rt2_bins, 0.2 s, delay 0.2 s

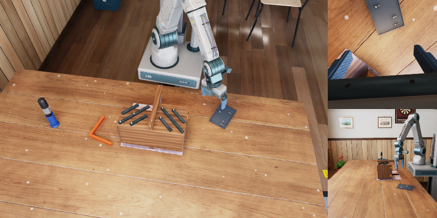R 334 304 941, -4 14 -99, 58 81 9, 110. Base. Camera 1179 246 1937, -59 -13 -80, -22 98 0

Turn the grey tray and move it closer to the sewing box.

0 116 146 101 119 126 144 0 128 128 128
